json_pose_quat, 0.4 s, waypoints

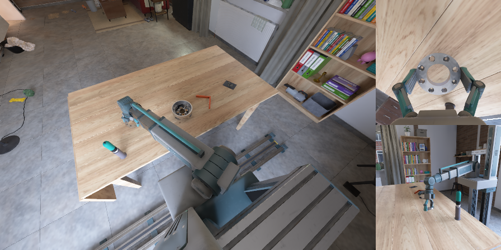R 653 251 55, 12 18 -98, -68 -70 -21, 89. Base. Camera 14 136 844, 45 -26 -85, -50 -87 0
{"arm": {"position": [0.653, 0.251, 0.055], "rotation": [0.108, -0.921, 0.374, -0.020], "gripper": 0.089}, "base": [0.000, 0.000, 0.000]}

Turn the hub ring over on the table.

{"arm": {"position": [0.665, 0.243, 0.057], "rotation": [0.208, -0.873, 0.428, 0.109], "gripper": 0.076}}
